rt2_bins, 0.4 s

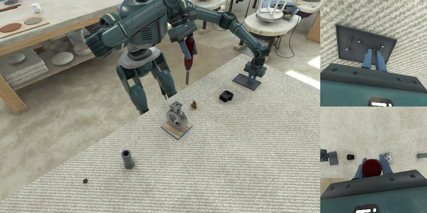R 503 -108 405, 49 8 -87, 16 -99 0, 35. L 558 389 17, 0 0 -100, 99 13 0, 12. Base. Camera 973 -618 836, -56 40 -73, 63 78 -5

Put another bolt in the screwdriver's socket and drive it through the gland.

0 128 128 128 128 128 128 254 128 127 126 128 128 128 236 128 128 128
